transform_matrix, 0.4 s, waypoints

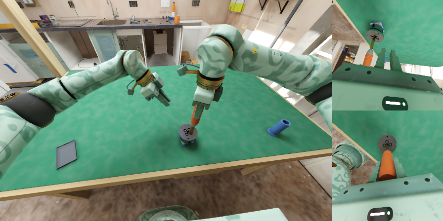R 434 -154 221, 0 0 -100, 87 -49 0, 33. L 534 -51 187, -16 -59 -79, 97 -26 0, 15. Base. Camera 181 -8 524, 67 -7 -74, -11 -99 0
right matrix: 0.491 0.871 0.003 0.434 0.871 -0.491 0.001 -0.154 0.002 0.002 -1.000 0.221; gripper: 0.033
left matrix: 0.205 0.966 -0.159 0.534 0.763 -0.259 -0.592 -0.051 -0.613 0.000 -0.790 0.187; gripper: 0.015
base: 0.000 0.000 0.000

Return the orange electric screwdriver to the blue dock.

right matrix: 0.492 0.871 -0.005 0.434 0.871 -0.492 0.000 -0.155 -0.002 -0.005 -1.000 0.225; gripper: 0.000
left matrix: 0.205 0.966 -0.159 0.534 0.763 -0.259 -0.592 -0.051 -0.613 -0.001 -0.790 0.187
